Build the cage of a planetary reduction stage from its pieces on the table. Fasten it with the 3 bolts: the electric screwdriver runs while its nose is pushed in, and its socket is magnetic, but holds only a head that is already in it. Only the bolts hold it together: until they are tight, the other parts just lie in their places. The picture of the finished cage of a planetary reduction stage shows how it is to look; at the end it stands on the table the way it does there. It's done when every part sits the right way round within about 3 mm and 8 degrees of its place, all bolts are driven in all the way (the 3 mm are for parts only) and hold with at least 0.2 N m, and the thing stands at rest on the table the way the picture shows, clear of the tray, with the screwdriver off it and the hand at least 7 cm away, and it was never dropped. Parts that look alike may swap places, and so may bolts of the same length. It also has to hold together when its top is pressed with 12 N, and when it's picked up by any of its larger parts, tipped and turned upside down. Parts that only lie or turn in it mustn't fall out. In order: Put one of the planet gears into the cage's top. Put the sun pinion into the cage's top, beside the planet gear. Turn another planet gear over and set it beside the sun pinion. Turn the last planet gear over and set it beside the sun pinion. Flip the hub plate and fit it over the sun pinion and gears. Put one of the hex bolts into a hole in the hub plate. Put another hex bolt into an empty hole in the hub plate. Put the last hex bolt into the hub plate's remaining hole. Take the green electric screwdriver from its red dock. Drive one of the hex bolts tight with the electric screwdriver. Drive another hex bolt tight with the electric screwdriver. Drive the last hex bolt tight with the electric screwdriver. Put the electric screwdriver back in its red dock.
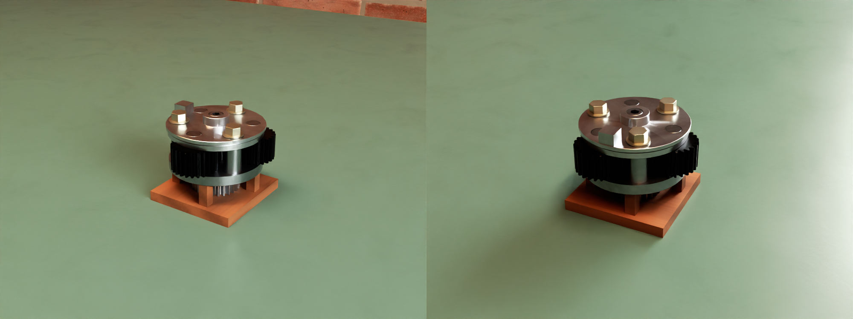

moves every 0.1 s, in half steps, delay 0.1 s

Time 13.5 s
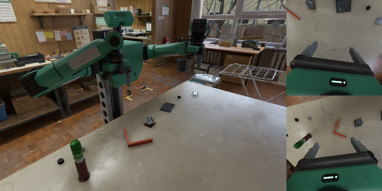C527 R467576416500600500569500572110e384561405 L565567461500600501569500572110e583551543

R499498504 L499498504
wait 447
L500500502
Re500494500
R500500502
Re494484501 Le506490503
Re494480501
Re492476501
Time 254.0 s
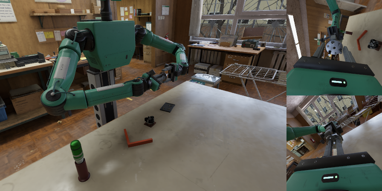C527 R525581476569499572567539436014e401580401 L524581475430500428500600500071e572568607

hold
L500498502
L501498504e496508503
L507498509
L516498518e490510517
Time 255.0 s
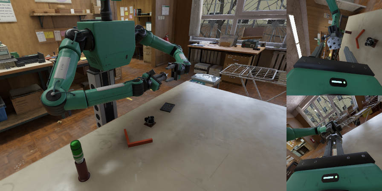C527 R525581476569499572567539436014e401580401 L532581483430500428500600500071e567572615

L505498507
hold
hold
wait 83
L496498501500500500460
R494502499499498504500 L498502502499500496460
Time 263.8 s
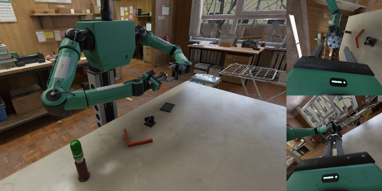C527 R525581476569499572567539436014e401580401 L533581483430499428500600500071e566572616

R488508496497494510500 L498506502497502490460e499508496
R476518487495486522500 L500516502497506475469e499510494
R463528477492480533500 L499526504495508463500
R452536469490474545500 L499536504493510451500
R444544466487470553500 L499542506491512444500
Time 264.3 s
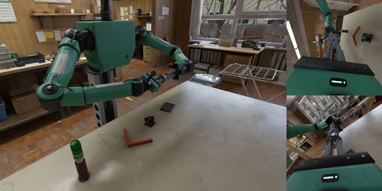C527 R520586472560514579565548441014e401565394 L533586484429512431520598496016e567572615

R442548466482470556500 L501546506490514438500
R444548466480472556500 L503548506490516436500
R448550469476478555500 L503548506490518436500
R451550471470484555500 L505544507492518440500
R457548474465492552500 L505542507494524443500
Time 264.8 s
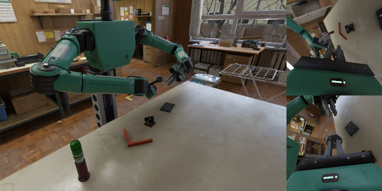C527 R506599463526550583549568445014e408544389 L534598485435544438566573482016e570568612

R463548475461502551500 L505544511496532443500e516486472
R472548480460512545500 L505544511497534445500
R480546483456520539500e563418510 L507542511499534447500
R485544488455530534500 L507544511501536448500e513498465
R491538491454536530500e575412526 L507542509501536450500
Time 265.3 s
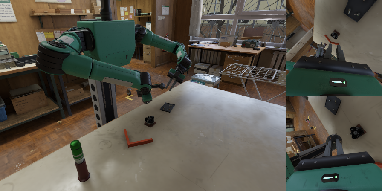C527 R499611458505578562519560422014e419528390 L535609487446569452584538461016e573565607

R495538493456542526500e571432530 L505546509502540452500
R501526494457546520500e563456527 L509538507504544452500
R498528498459548517500e548496519 L507542509508546457500
R498524498462550515500e548508519 L505538509509546461500
R498526498466550512500e546520516 L505540511513548463500
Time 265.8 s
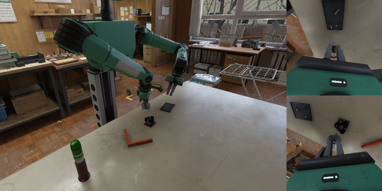C527 R499620456503597525476525406014e435514396 L538621489466589470572504431016e576566597

R502526500469548508500 L507538511517552462500
R500528502475538505500 L507540511517552464500
R497528504481526504500 L507538511515548466500
R497522504490516503500 L507534509512540471500
R498516502 L505532505511530477500
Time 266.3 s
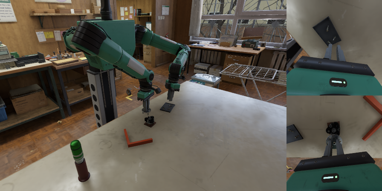C527 R499629456501600499442499419014e449518402 L540633492491600495531498405016e577567581

R498508500 L502526502508520485500
R498502500 L500516500
L498508500500502498500
hold
hold
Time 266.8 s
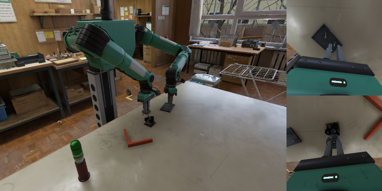C527 R499630456500600498440499420014e449519402 L541638493500600500519500402016e576568577

hold
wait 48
R503498496
R512498489
R519498482
R525500479
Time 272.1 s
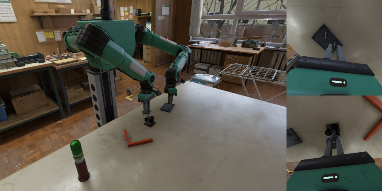C527 R501630454500600498440499420014e449519402 L541638493500600500519500402016e576568577

R521504483502498500500
R511510491
R500512498500500498500
R498510500e497520496
R498504500
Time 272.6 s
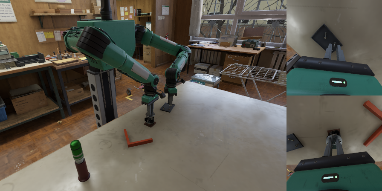C527 R505633452501600499441499419014e449522402 L541638493500600500519500402016e576567577

hold
hold
R498498502
hold
hold
hold
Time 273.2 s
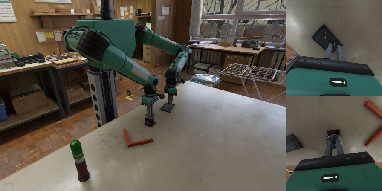C527 R505634452501600499441499419014e449523402 L541638493500600500519500402016e576567577

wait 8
R496500499
R496502499
hold
R498500500
hold
hold
hold
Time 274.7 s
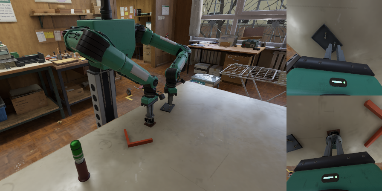C527 R505634451501600499441499419014e449524402 L541638493500600500519500402016e576567577

hold
R498498502
R498500502
R500502502500502500500
R500504500500504500500
R498504502
R498506502500502500500
R498506502
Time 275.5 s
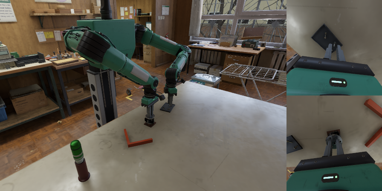C527 R505635451501600499439499421014e449525402 L541638493500600500519500402016e576567577

R498506500
R496506499
R496506499
R498506500
R498504500
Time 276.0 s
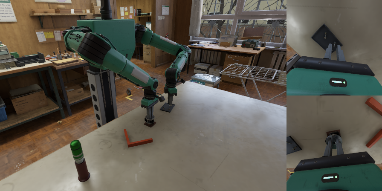C527 R505637451501600499439499421014e449526402 L541638493500600500519500402016e576567577

R498504502e496516497
R498504500
hold
hold
R498500502
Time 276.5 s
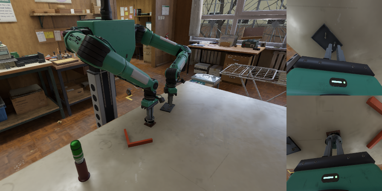C527 R505639451501600499439499421014e449528402 L541638493500600500519500402016e576568577

hold
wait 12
R498500502500500500514
R498500502500500500510
hold
hold
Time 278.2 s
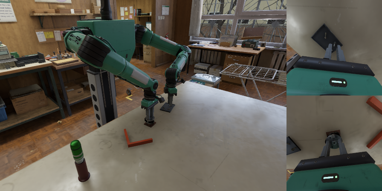C527 R505639452500600499439499421024e449528402 L541638493500600500519500402016e576568577

R498498500
R498492500
R500482502
R500470502
R498466502
R496470501
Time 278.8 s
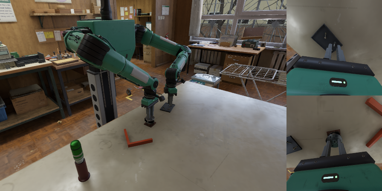C527 R505635452501600499439499421024e448525401 L541638493500600500519500402016e576568577

R496480501
R498490500
hold
hold
hold
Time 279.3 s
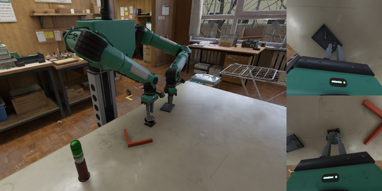C527 R505631452500600499439499421024e447524401 L541638493500600500519500402016e576568577

R498498502
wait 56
L498500502
L498504500
L500514500
L498526498
L498534498
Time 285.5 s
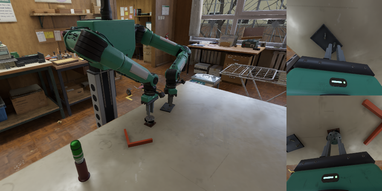C527 R505631452500600499439499421024e447524401 L541640493500600500519500402016e576568577

L499532496
L500524498
L498518500
L498514500
L500510500
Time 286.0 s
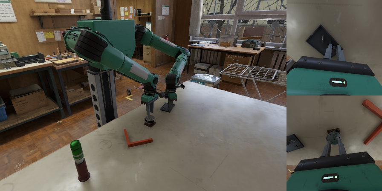C527 R505631452500600499439499421024e447524401 L541648492500600500519500402016e574572576

L500504502
hold
hold
L498498500500500500484
hold
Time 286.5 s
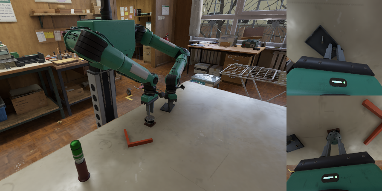C527 R505631452500600499439499421024e447524401 L542649492500600500519500402013e574572576

hold
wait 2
L498492502
L498484502
L500474500
L498468500
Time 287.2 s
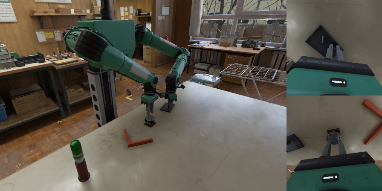C527 R505631452500600499439499421024e447524401 L542647492500600500519500402011e575571577

L498470500
L498478502
L498486502
hold
hold
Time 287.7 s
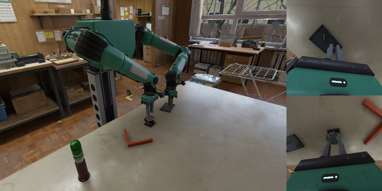C527 R505631452500600499439499421024e447524401 L542641492500600500519500402011e576569577

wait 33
R498496500
R498492500 L498492500500502498500
R495488495500502500500 L494486499496504497500
R484480484500510500500 L484480496491510493500
R470472470500518500530 L475480491485518488500
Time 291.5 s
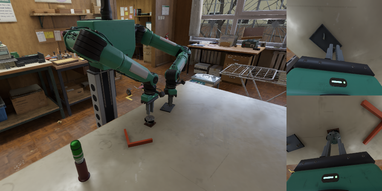C527 R504630451500600499438499422024e447523401 L541640492501600498517498401011e576569577

R454468451500526498500 L462480483479528479500
R444468436500534498500 L451482475471538472500
R435470425500540500500e409476468 L441486470466544469500
R432470420500542500500e393494468 L439488470464546469500
R432472422500542500500e383508472 L441488472464546469500
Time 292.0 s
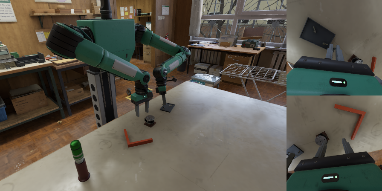C527 R492622435501600499418500442054e429517393 L530635486518594473484475404011e575570575

R429476424500542502500 L441488474466544469500
R434470422500542500500 L441484472466540465500
R434466421500544500500 L441482472467538459500e479526463
R431474424500544500500e389514499 L437484473470534452500
R433476426498540502500 L439482472473530448500
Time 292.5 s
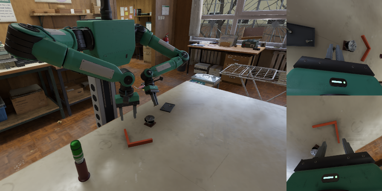C527 R473614413501600499402501482054e392518388 L513632478531570436437465431011e570578567

R433476426500540502500 L441482472473526446500
R437468427500540500500 L443482476473524448500
R436468423500542500500 L440484478473524448500
R434470421498544500500 L441484476475524448500
R436472423500544502500 L451490475478520455500e468512439
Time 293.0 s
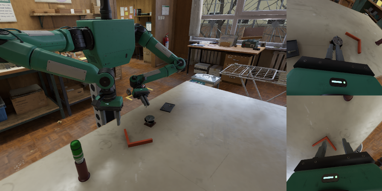C527 R456607392501600499402501519054e368520392 L498628470539535415412489454011e560587550

R437472425500542502500 L465498473482516465500
R435470425500542500500e444500523 L486506472489510478500
R431468424498544500500 L499508476495506489500
R433470426498542500500 L506508485
R440476435500536502500 L505506491
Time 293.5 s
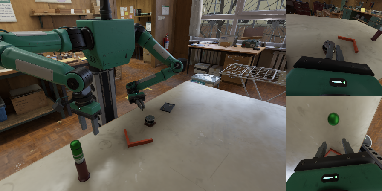C527 R438600371500600499417501555054e352521398 L494629463537521410407502462011e556588542

R455486447500530502500 L503504496
R469494462500522502500
R483500479500514500500
R493502493
hold
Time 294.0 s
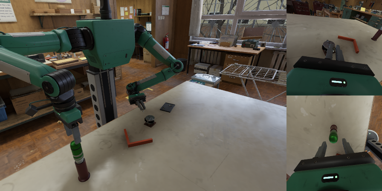C527 R431599362500600499428500569054e349523400 L494630463537521410407502462011e556588542

hold
hold
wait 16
L503498496
L506500489
L510500473
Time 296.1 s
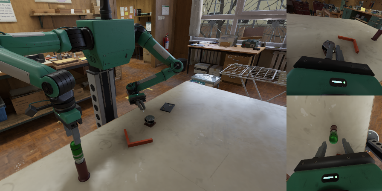C527 R431599362500600499427500569054e349523400 L495630462537521410407502462011e556588542

L516502460
L520502454
L523502453498500500500e501484480
L522502459
L519504466
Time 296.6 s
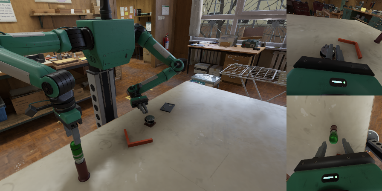C527 R431599362500600499427500569054e349523400 L500630450537520409407501462011e556585538

L511504479
L506500489
R500496502
hold
hold
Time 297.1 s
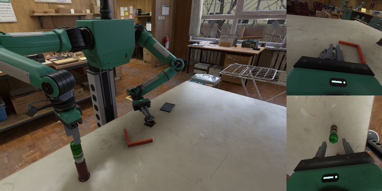C527 R431599362500600499427500569054e349523400 L502631446537520409407501462011e556584537

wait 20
L499502504
L499504504
L499506506498500498500
L497506506
L497506504
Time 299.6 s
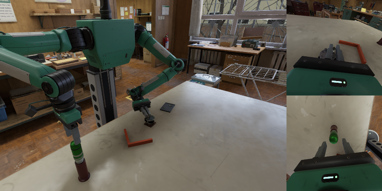C527 R431599362500600499427500569054e349523400 L502632446537520409407502462011e556585537

hold
L500502502
L499502504
hold
hold
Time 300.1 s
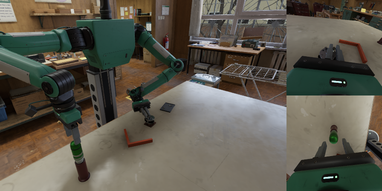C527 R431599362500600499427500569054e349523400 L502633447538519409408502462011e555585537

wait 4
L500500502
L499502504
L499504504
L500504502
L500504502
